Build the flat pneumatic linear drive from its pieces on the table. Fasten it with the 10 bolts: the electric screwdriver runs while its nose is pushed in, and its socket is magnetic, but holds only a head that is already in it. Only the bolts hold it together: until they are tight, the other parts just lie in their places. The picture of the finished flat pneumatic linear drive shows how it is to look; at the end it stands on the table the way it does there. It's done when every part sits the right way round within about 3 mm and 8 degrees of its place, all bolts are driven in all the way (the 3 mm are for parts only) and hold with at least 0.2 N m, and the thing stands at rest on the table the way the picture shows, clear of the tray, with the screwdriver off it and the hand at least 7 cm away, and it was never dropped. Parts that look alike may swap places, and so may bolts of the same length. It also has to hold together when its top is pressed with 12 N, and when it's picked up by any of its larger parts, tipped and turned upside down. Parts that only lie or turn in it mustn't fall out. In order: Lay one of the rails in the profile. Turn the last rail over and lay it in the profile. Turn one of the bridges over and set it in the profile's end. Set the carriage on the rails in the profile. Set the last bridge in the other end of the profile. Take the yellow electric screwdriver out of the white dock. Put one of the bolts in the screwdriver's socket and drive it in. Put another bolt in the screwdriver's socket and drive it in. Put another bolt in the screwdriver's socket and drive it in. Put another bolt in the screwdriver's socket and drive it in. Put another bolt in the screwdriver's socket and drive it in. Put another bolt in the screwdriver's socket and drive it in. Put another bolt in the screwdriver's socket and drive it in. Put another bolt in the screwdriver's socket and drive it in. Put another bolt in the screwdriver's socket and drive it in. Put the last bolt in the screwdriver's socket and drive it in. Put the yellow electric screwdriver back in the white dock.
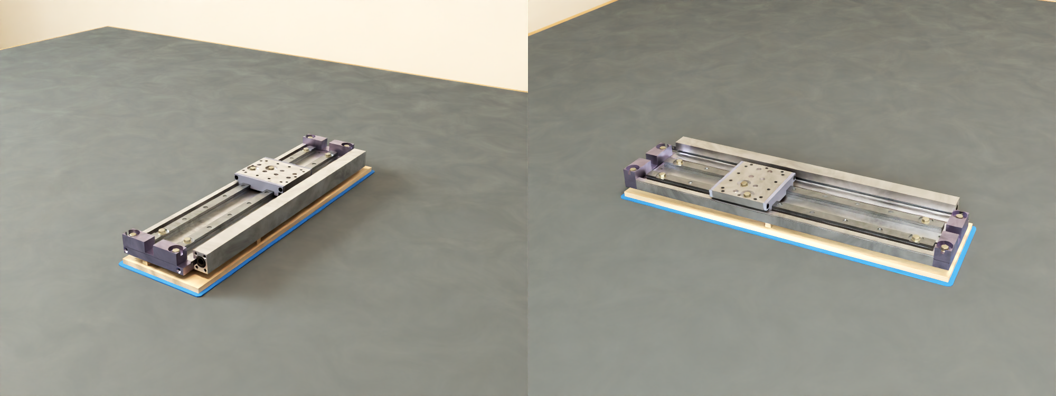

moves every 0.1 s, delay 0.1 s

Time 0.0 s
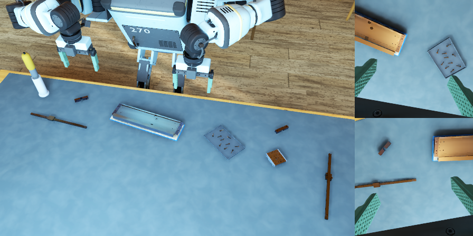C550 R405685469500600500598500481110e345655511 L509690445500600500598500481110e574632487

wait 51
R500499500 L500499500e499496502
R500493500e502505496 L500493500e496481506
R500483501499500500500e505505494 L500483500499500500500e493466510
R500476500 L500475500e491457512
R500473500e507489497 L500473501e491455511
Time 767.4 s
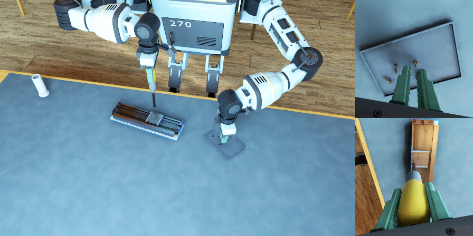C550 R471690460499600500489500401034e401641490 L542745428500600500511500401012e610674460

L498500500
L497500500
L497500500
L498502500
L501504500
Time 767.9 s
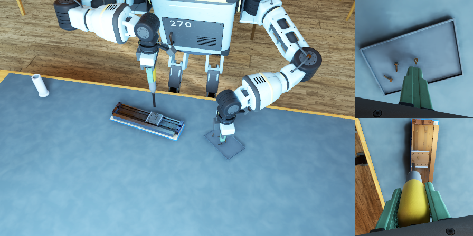C550 R471690460499600500489500401034e401641490 L540745428500600500511500401000e609674460

L505504500
L508502500
L508500501
L507498502500500500514
L506495501
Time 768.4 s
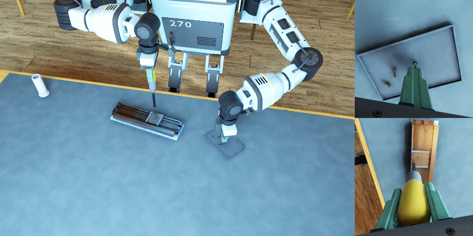C550 R471690460499600500489500401034e401641490 L543746428500600500511500401000e611674461

L503493500
L501495500
L500498500
hold
hold
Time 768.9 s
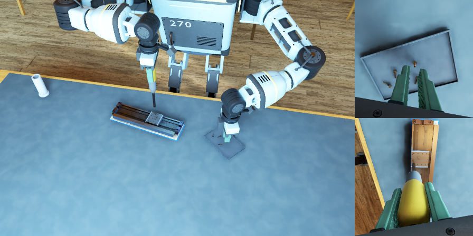C550 R471690460499600500489500401034e401641490 L544744428500600500511500401014e613673461

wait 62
L501500500
L503501501
L505502501
L507503501
L507504500
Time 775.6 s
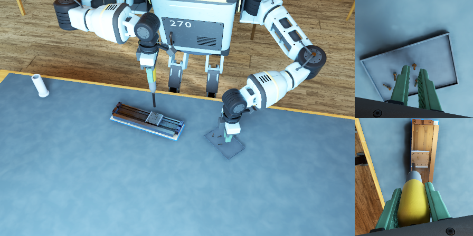C550 R471690460499600500489500401034e401641490 L546745429500600500511500401014e614674462

L505506500
L502506499e499499500
L500505499
L499503500
hold
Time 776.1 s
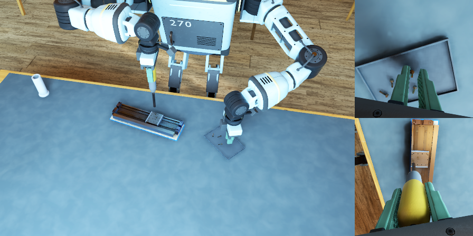C550 R471690460499600500489500401034e401640490 L547748429500600500511500401014e614674462

L501500500
L501500500500500500486
L500500500
hold
hold
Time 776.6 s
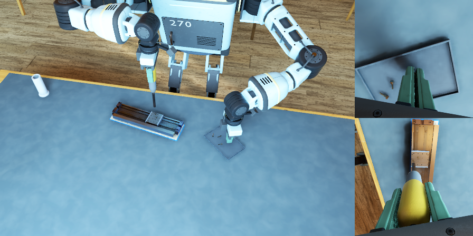C550 R471690460499600500489500401034e401640490 L548748429500600500511500401002e614674462

hold
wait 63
L500498500
L500497500499501499500
L500495499497505497500
L500495498494509495500
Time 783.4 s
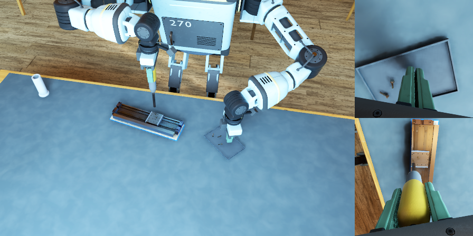C550 R471690460499600500489500401034e401640490 L548747429501600499510499400001e614673462

L501496495490516491500
L502498494488521486500
L502499493487524483500
L502499493487525481500
L502499493488525480500e480493490
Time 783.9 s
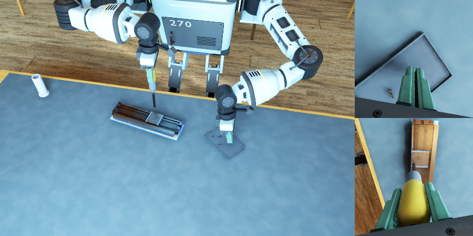C550 R471690460499600500489500401034e401640490 L549745426520595476472482406001e610671459

L502498493489524478500
L503497493490522476500
L502498494491521475500
L502499494492518477500
L502500496494514480500
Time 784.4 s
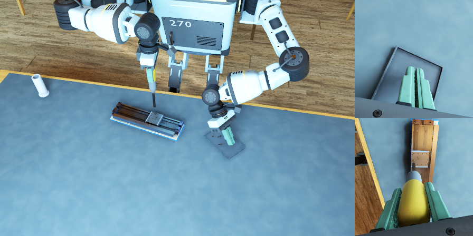C550 R471690460499600500489500401034e401640490 L550744422541575448429489430001e598669454

L502503497496509486500
L501505498498505492500e488500498
L501506499
L500504500
L500503501500500500500
